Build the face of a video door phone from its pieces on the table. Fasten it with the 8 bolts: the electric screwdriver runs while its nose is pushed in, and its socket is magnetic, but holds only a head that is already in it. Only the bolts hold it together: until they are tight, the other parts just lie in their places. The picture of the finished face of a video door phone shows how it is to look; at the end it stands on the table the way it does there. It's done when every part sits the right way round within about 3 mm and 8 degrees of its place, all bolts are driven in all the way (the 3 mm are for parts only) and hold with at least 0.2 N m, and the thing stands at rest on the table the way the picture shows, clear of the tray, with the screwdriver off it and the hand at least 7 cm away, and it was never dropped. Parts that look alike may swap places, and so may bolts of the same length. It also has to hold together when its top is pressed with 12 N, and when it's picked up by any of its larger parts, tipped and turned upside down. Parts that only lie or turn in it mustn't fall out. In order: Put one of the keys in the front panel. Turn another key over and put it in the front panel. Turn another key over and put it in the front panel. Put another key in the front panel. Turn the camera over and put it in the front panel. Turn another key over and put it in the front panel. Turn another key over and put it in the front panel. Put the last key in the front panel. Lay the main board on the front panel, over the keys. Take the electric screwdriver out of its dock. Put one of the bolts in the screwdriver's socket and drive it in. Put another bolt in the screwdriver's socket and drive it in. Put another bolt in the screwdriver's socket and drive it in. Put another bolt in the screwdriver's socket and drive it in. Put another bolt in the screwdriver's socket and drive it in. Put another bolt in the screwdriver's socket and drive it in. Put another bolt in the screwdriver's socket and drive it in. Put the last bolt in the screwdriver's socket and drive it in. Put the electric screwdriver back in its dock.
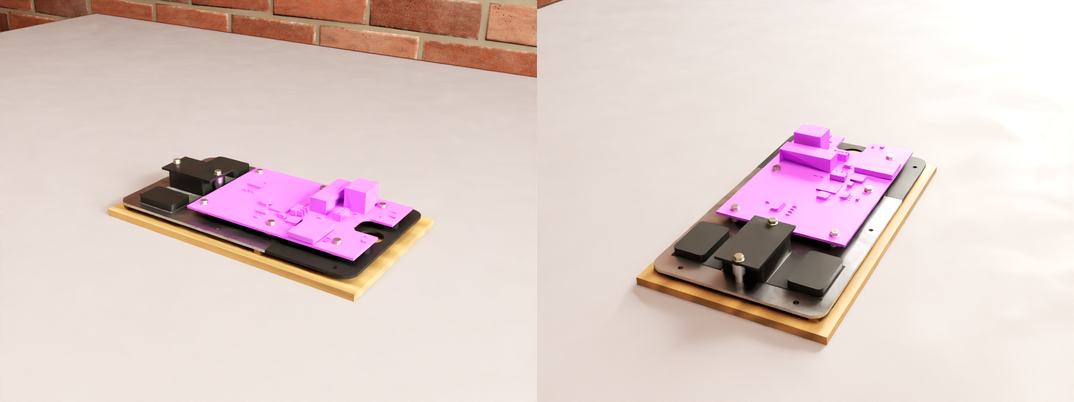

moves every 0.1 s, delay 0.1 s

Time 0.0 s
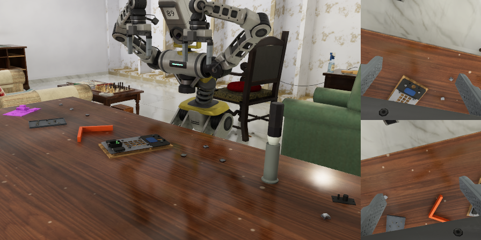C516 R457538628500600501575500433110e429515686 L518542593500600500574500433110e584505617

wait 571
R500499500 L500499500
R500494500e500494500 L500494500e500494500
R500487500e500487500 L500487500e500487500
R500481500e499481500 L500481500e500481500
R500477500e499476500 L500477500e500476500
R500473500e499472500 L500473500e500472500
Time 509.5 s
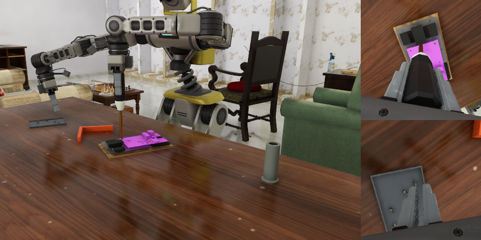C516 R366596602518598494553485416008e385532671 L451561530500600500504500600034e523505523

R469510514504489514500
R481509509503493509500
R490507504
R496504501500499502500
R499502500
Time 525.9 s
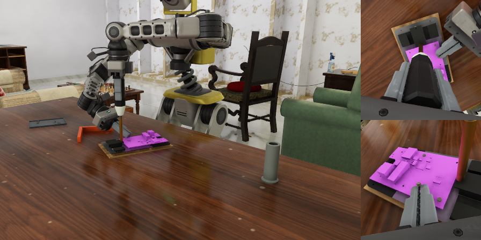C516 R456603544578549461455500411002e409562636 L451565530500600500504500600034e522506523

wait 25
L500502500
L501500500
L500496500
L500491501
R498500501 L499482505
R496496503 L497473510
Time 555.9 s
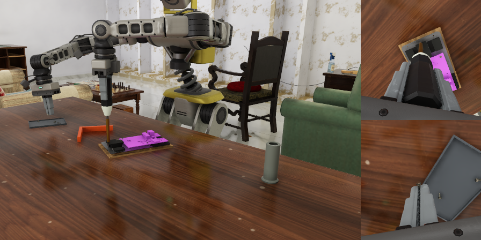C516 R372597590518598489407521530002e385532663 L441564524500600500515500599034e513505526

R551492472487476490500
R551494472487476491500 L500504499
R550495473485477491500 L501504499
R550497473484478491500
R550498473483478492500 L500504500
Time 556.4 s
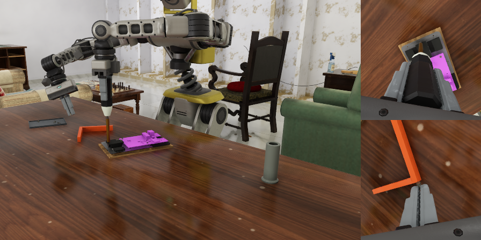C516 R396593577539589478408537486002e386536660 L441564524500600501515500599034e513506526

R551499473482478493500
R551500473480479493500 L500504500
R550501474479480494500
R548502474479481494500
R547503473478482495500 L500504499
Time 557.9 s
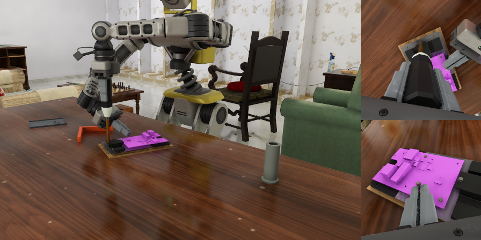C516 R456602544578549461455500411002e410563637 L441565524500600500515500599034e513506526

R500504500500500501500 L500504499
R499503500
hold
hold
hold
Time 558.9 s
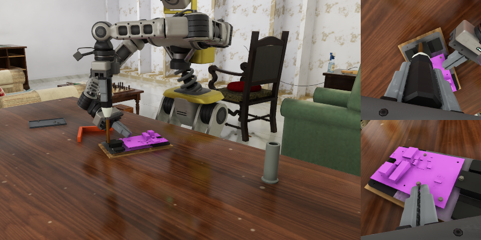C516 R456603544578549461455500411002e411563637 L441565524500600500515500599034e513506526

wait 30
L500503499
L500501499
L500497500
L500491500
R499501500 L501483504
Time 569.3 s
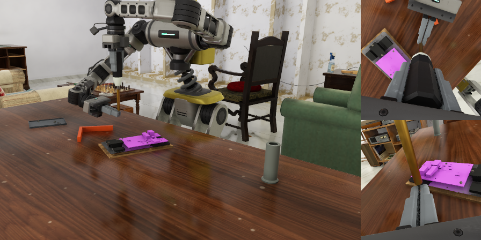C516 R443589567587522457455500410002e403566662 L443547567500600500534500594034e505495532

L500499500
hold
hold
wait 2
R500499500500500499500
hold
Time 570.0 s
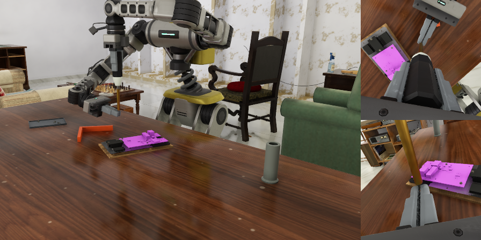C516 R443589567587522457456500410002e403566662 L443547567500600500528500596034e505495532

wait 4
L500500501
L501498501
L501497501
L500498501
hold
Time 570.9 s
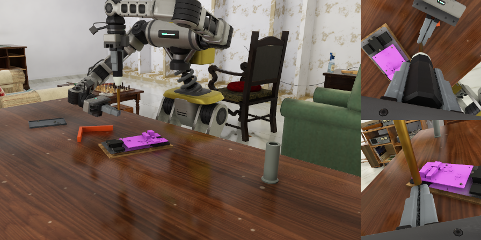C516 R443589567588521457456500410002e403566662 L443546567500600500528500596034e505495532

L499500500
L500500500
L500501500
L500501500500498500500
L500501500500491500500
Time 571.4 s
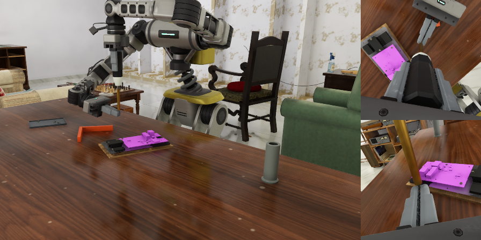C516 R443589567588521457456500410002e403566662 L443547567500600500527500596034e505495532

L500500500500489500500
L501499501500502500500e501497500
L501499501500513500500
L500499500500511500500
hold
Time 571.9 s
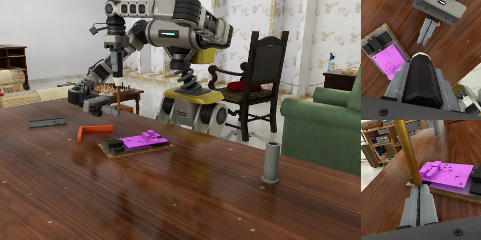C516 R443589567588521457456500410002e403566662 L443547568500600500530500595034e505494532

L500498500501501500500
hold
hold
hold
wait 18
R501501500500500500514
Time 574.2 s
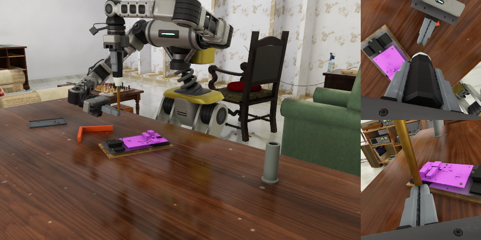C516 R443589567588521457456500410002e403566662 L443547567500600500531500595034e506495532

R501501500500500500507
hold
hold
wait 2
R499499500
R496499501 L500498500
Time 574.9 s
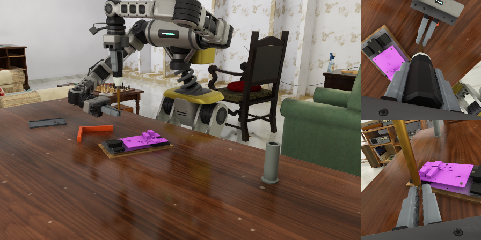C516 R443589567588521457456500410008e403566662 L443547568500600501531499595034e506495532

R492498503502501501500 L501496500
R486498507507501501500 L503494499
R481499510513502501500 L508495498
R475501513520504502500 L516499494
R470502516527507504500 L525503490
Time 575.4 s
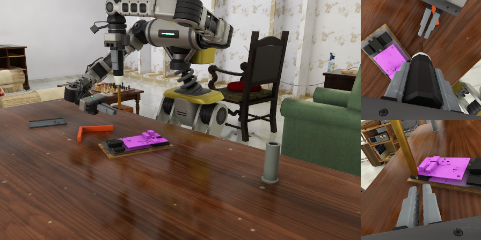C516 R436589571586528458453512412008e399561665 L445545567500600500531500595034e509494530

R467503517534510505500 L536508486
R466505517537513506500 L543512484
R464506517538516507500 L546515483
R463506517537519507500 L545517484
R462505517536521508500 L539518486e541509493
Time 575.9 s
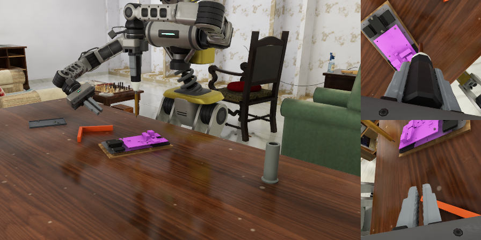C516 R420590579575557466436550441008e391549668 L463551560499600500531500595034e526498523

R462505518534524510500 L531518489
R463505518531527512500 L519515493
R464505519529529513500 L510512497
R463505518526530514500 L504508499
R463506518523532515500 L501504500
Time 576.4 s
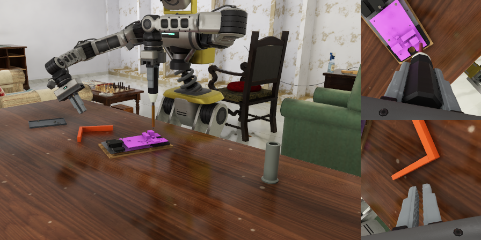C516 R399594589546587482415549517008e386536670 L477560555500600501531499595034e541503521

R463507518520534516500 L500501500
R464508519517534517500
R466509517514532516500
R470509514510529515500
R477508510507523512500
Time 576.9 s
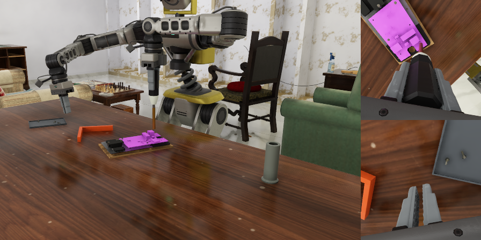C516 R380598599513599495435512575008e385532672 L478561555500600501531499595034e541504521

R484507507505516509500
R492506504503509506500
R497504502
R500502501
R500501500500500500500
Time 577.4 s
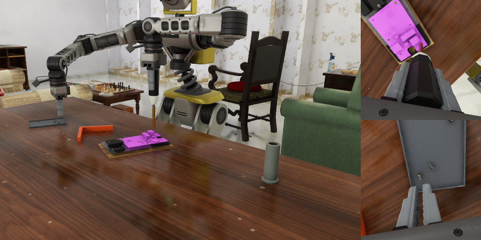C516 R374601601500600500451500587008e385532671 L478561555500600501531499595034e541504521

hold
R500500500
hold
hold
hold
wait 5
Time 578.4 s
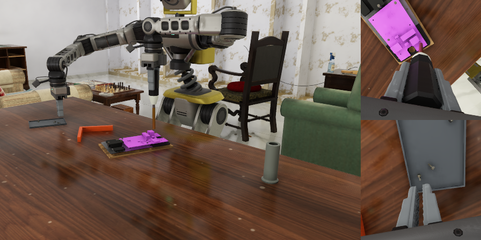C516 R374601601500600500451500587008e385532671 L478561555500600501531499595034e541504521

hold
hold
hold
hold
hold
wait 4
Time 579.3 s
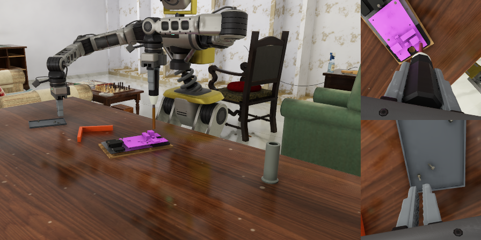C516 R374601601500600500451500587008e385532671 L478561555500600501531499595034e541504521

hold
hold
hold
hold
hold
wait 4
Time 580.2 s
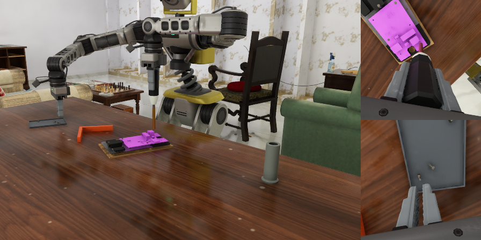C516 R374601601500600500451500587008e385532671 L478561555500600501531499595034e541504521

hold
hold
hold
hold
hold
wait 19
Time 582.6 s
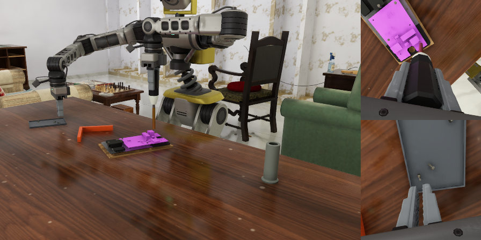C516 R374601601500600500451500587008e385532671 L478561555500600501531499595034e541504521

hold
hold
hold
hold
hold
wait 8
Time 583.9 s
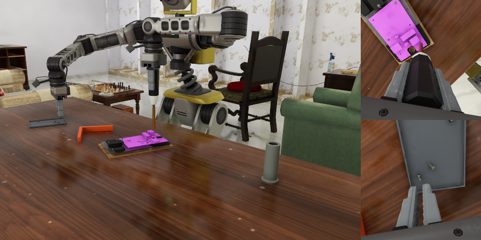C516 R374601601500600500451500587008e385532671 L478561555500600501531499595034e541504521

hold
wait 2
R500502500 L500501500
R500505500500501500500 L500502500
R500510501 L499504499
R500514501500501500500 L499506499
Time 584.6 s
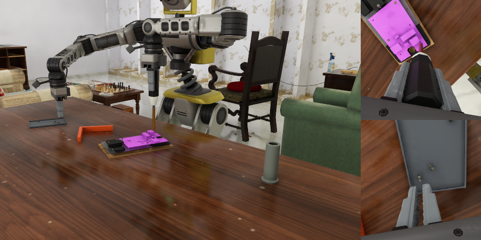C516 R374603602500600500452500587008e385533671 L477562554500600501531500595034e541504521

R501516500 L499506499
R501514499 L499504499
R500510499
R500506500 L500500500
R500503501 L501500501
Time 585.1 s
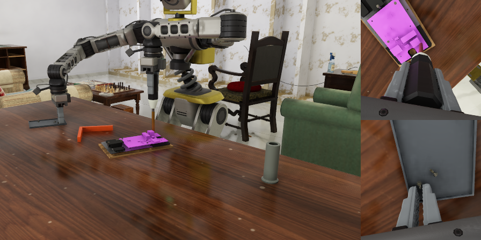C516 R374609601500600500452500588008e386535670 L477565554500600501531499595034e541505520

hold
hold
R500500500500500500492 L500499500500500499500
hold
hold
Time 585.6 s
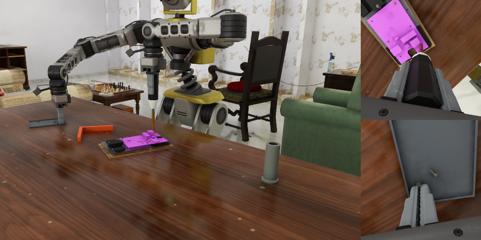C516 R374610601500600500452500588002e386535670 L477565554500600500531500595034e541506520

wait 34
R500498500
R500495500 L500500500
R502489499499499499500 L500501500
R507484497499496498500 L500502500
R513481491498491496500
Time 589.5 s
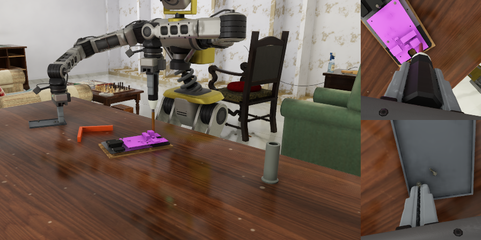C516 R375606601501600499451501587002e385534671 L477566554500600500531500595034e541506520

R520480485496485494500 L501501499
R529481479494478491500 L501502499
R537485476492472489500 L500503500
R542488473489468488500 L500504500
R543491471487467488500 L500504500
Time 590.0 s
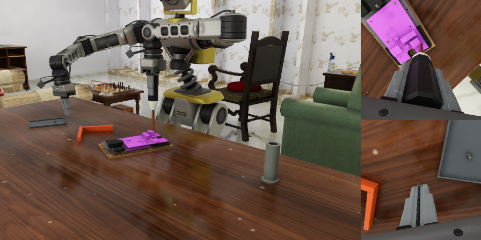C516 R387598593514599493427515567002e385533668 L477566554500600501531499595034e541506520

R543492470485467488500
R543494470483468489500 L500504499
R544495470480469490500e505510484
R544496470478469491500
R544497470476470493500
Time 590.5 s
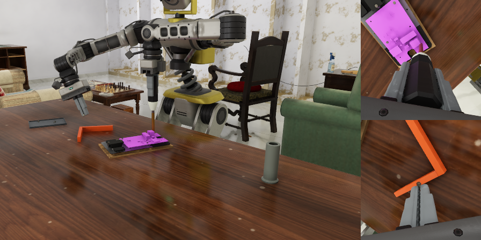C516 R412593576544588481410544500002e388540657 L477567554500600501531499595034e540506520

R543499469475472493500 L500503500
R542500469473474494500
R541502469472475495500 L500504499
R541504470470476496500
R541505470469478497500 L500504500
